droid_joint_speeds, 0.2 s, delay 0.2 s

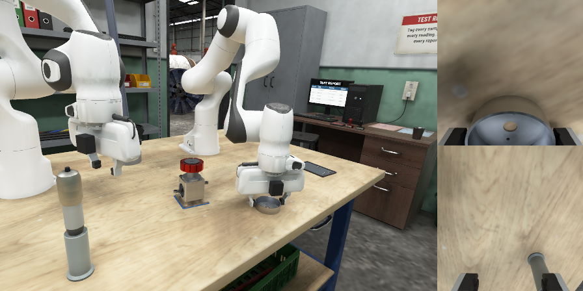R joints 16 -9 5 158 1 30 -88, 426 -226 164, 1 0 -100, 96 29 1, 59. L joints 3 36 15 120 -21 26 4, 597 172 22, 0 0 -100, 49 87 0, 80. Camera 1004 -402 389, -71 64 -28, 66 75 5

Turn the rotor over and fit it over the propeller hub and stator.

[0.00, 0.00, 0.00, 0.00, 0.00, 0.00, 0.00, 0.26, 0.01, 0.02, -0.01, -0.01, -0.01, -0.01, 0.01, 0.01]
